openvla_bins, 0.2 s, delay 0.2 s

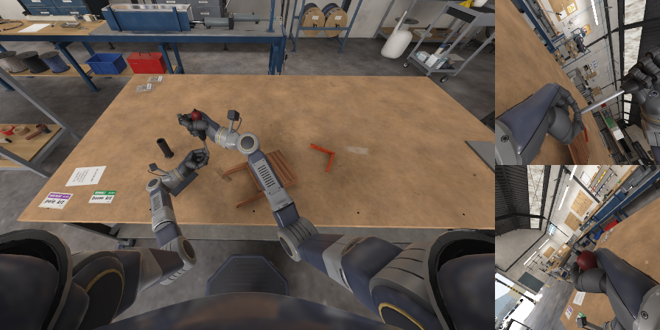R -222 -123 518, -97 19 -14, -23 -83 51, 0, tips 35 65 102, 20 39 67, 5 38 67, -10 33 63, -22 31 60. L -152 -33 675, 98 -11 -16, 0 82 -57, 0, tips 18 -41 106, 19 -53 108, 7 -45 63, -10 -43 56, -22 -42 51. Base. Head 0 55. Camera 699, 0 -57 -82

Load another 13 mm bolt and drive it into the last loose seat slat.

128 128 128 128 128 128 0 128 128 128 128 128 128 128 128 128 128 128 128 128 128 128 128 132 133 128 128 128 0 128 128 128 128 128 128 128 128 128 128 128 129 128 128 128 128 128 128 128 128
